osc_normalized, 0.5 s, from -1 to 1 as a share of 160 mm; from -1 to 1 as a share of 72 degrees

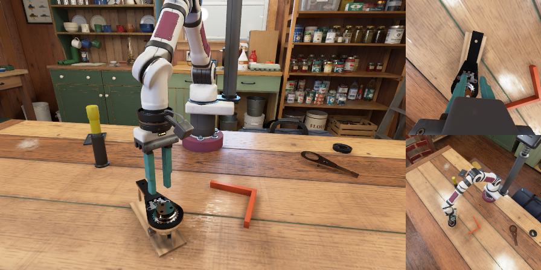R 452 -42 102, 1 -1 -100, -75 66 -1, 27. Camera 861 99 395, -92 -10 -38, -12 99 1

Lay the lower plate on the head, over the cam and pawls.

[-0.215, 0.372, 0.065, 0.012, 0.026, 0.292, 0.01]
